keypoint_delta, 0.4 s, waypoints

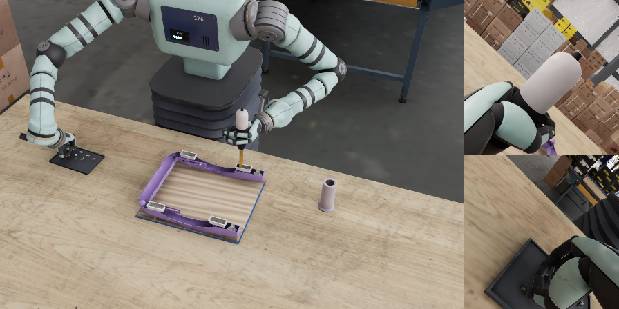R -523 1124 1328, -5 100 2, 42 0 91, 0, tips 15 33 90, 16 44 92, 6 37 55. L -14 948 1219, -99 -2 -14, -14 -4 99, 0, tips 13 -31 102, 17 -36 103, 4 -35 101. Base. Camera 1132, 0 64 77, 100 -1 0

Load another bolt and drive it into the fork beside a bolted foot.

R500498500t502511494i503488491m500500498 L500501500500500499500500499t504483494i497521486m500500500
